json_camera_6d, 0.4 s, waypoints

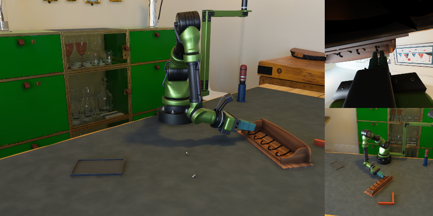R 326 68 1146, 94 22 28, -21 -28 94, 6. Camera 443, 0 -96 -29
{"arm": {"position": [0.326, 0.068, 1.146], "rotation": [-0.280, 0.935, 0.219, -0.212, -0.283, 0.936], "gripper": 0.006}}

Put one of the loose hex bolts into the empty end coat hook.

{"arm": {"position": [0.325, 0.074, 1.146], "rotation": [-0.280, 0.935, 0.219, -0.211, -0.282, 0.936], "gripper": 0.006}}
